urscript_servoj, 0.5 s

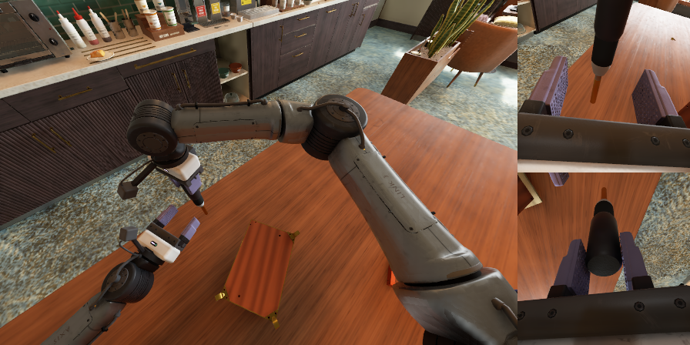R joints 97 13 -87 88 97 -94 -50, 520 19 270, 0 1 -100, 82 57 1, 34. L joints 45 50 -69 123 -21 -13 -100, 485 70 180, 58 -82 0, -82 -58 0, 70. Torso joints 263. Base. Head -27 54. Camera 225 -33 643, 52 -27 -81, -45 -89 0
servoj([1.6996, 0.2283, -1.5160, 1.5354, 1.6969, -1.6466, -0.8687]) # right
rq_move(162) # right
servoj([0.7878, 0.8719, -1.2039, 2.1505, -0.3682, -0.2199, -1.7501]) # left
rq_move(64) # left
set_torso([0.263])
set_base([0.000, 0.000, 0.0000])
set_head([-0.4714, 0.9416])

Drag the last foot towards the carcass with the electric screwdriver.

servoj([1.7006, 0.2280, -1.5151, 1.5347, 1.6982, -1.6479, -0.8688]) # right
rq_move(254) # right
servoj([0.8808, 0.7625, -1.2704, 2.0646, -0.3346, -0.2595, -1.7621]) # left
rq_move(134) # left
set_base([0.000, 0.000, 0.0003])
set_head([-0.4729, 0.9409])
